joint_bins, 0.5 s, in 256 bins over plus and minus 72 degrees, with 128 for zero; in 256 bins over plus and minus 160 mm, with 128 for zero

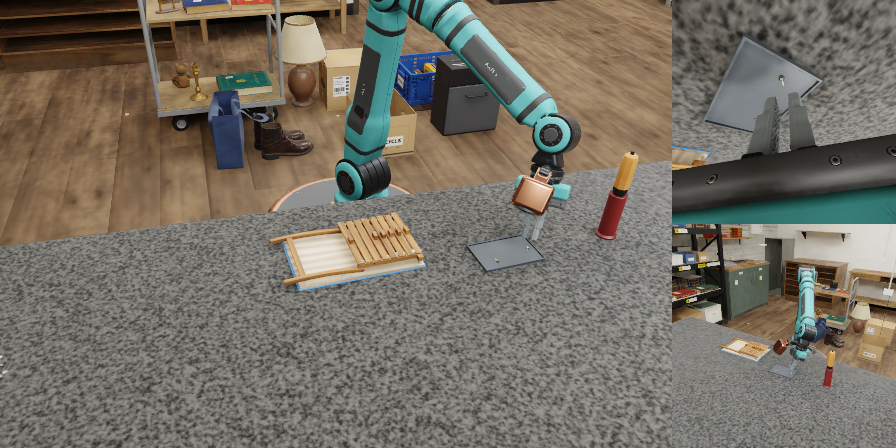R joints -8 4 113 -24 56 79, 694 18 50, 19 -31 -93, 85 53 0, 11. Base. Camera 1378 -929 855, -69 43 -58, 53 85 0

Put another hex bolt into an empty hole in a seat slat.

117 129 138 81 128 171 25 128 128 128
